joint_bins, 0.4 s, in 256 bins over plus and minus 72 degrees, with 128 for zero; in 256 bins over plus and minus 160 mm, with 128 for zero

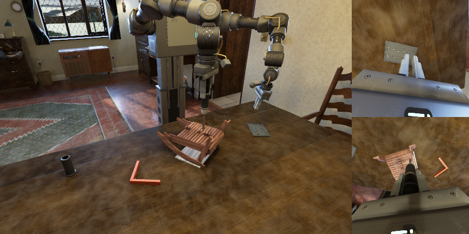R joints 107 5 -124 59 -70 32 -66, 653 -155 370, -1 0 -100, 50 -87 -1, 31. L joints 91 36 -131 90 -48 13 -152, 491 308 151, -16 -14 -98, -89 45 8, 10. Torso joints 875. Base. Camera 1287 -552 657, -81 34 -47, 40 92 -2

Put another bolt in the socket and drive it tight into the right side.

121 127 126 124 133 125 128 0 111 126 130 121 134 101 128 24 124 128 128 128
